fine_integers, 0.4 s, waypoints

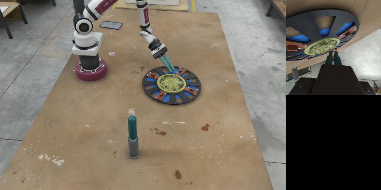R 442 -11 820, 62 -58 -53, 79 43 44, 6. Camera 385 -996 1563, -7 72 -69, 100 10 0
44226,-1132,81985,12948,16914,-1200,581

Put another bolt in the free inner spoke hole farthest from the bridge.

50313,-9083,81793,8719,18167,-3796,19
